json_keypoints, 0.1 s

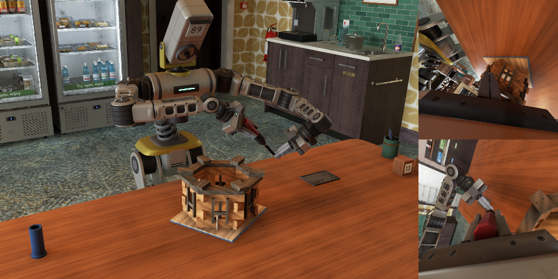R 457 89 300, 19 80 -57, 56 -57 -61, 30. L 446 219 176, -43 -61 -67, 90 -27 -34, 0. Base. Camera 1688 -857 827, -80 49 -34, 52 85 1
{"right": {"points": [434.1, -6.8, 368.2, 443.1, 103.2, 315.0, 470.7, 75.2, 284.8]}, "left": {"points": [497.7, 292.2, 256.5, 455.2, 216.7, 172.9, 436.8, 222.2, 179.8]}, "base": [0.0, 0.0, 0.000]}

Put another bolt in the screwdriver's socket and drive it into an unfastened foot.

{"right": {"points": [434.1, -7.3, 369.1, 450.6, 94.5, 306.9, 461.7, 83.2, 294.7]}, "left": {"points": [497.7, 292.4, 256.7, 455.1, 217.0, 173.1, 437.1, 222.3, 179.8]}}
